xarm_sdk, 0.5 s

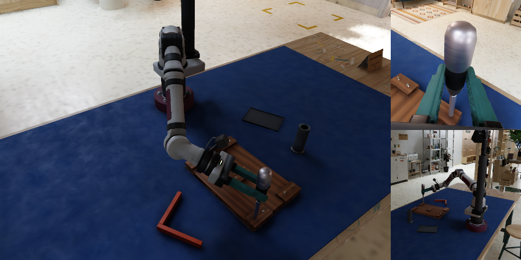R 640 -114 153, 77 56 -32, 59 -81 0, 29. Camera 923 -510 741, -63 42 -65, 55 83 1
arm.set_servo_cartesian([640.2, -113.5, 152.9, -179.3, -71.3, 35.2])
arm.set_gripper_position(308)

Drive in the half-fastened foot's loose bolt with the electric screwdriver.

arm.set_servo_cartesian([640.1, -112.4, 148.7, -179.8, -71.1, 35.6])
arm.set_gripper_position(0)
